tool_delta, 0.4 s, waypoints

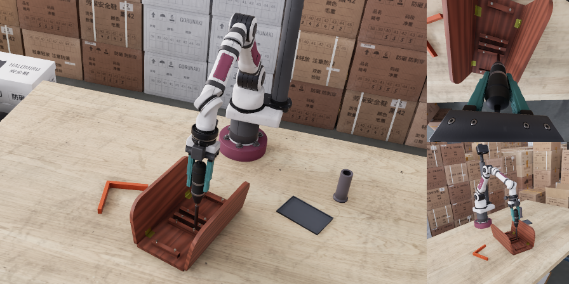R 28 997 1165, -5 99 -12, 92 0 -38, 37. Camera 1195, 4 59 81, 100 -7 0

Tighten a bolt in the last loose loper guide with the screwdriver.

R494498505500499500490
